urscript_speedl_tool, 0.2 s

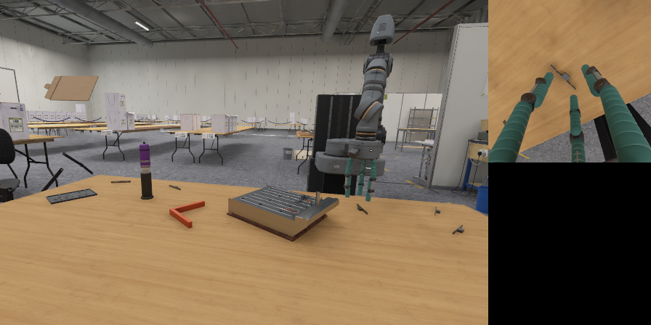R 425 264 810, 0 100 0, -100 0 6, 62. Base. Camera 1086, 0 19 98, 100 -2 0

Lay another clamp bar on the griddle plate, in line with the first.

speedl(in_tool([-0.001, -0.001, 0.045, 0.00, -0.01, 0.02]), a=5)
rq_move(131)
set_base([0.000, 0.000, 0.00])
